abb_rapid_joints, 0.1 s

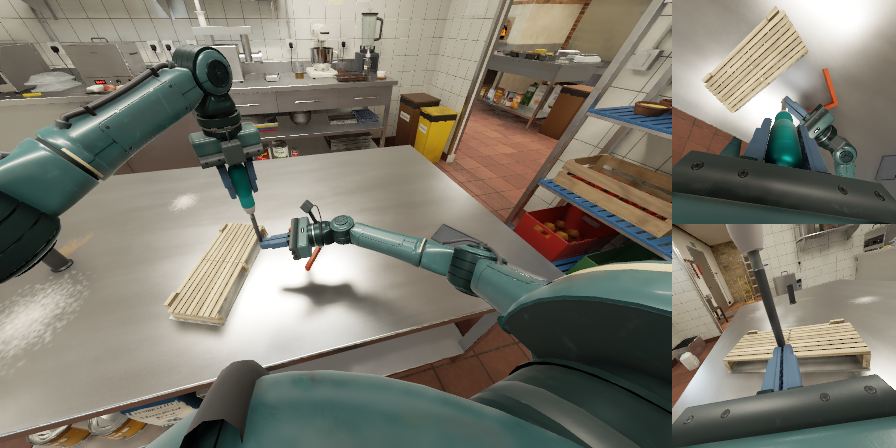R joints 45 30 -62 75 138 -36 89, 553 1 101, 27 95 -16, 96 -27 0, 2. L joints 92 3 -71 57 80 -107 64, 555 12 273, 2 0 -100, 20 -98 1, 35. Torso joints 361. Base. Head -21 42. Camera 108 -30 536, 69 -26 -67, -35 -93 0
T_ROB_R: MoveAbsJ [45.3,29.6,-62.2,74.8,138.3,-35.6,89.1], vmax, fine, tool0;
T_ROB_R: g_MoveTo 1.7;
T_ROB_L: MoveAbsJ [92.1,3.3,-70.7,56.7,80.2,-106.6,63.8], vmax, fine, tool0;
T_ROB_L: g_MoveTo 34.6;
Set_torso [361.1];
Set_base [0.0,0.0,0.0];
Set_head [-20.8,42.0];

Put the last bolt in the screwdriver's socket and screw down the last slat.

T_ROB_R: MoveAbsJ [45.4,29.5,-62.2,74.8,138.3,-35.6,89.2], vmax, fine, tool0;
T_ROB_R: g_MoveTo 0.1;
T_ROB_L: MoveAbsJ [92.2,3.5,-70.9,57.3,80.3,-106.6,48.1], vmax, fine, tool0;
T_ROB_L: g_MoveTo 0.0;
Set_base [0.0,0.1,0.0];
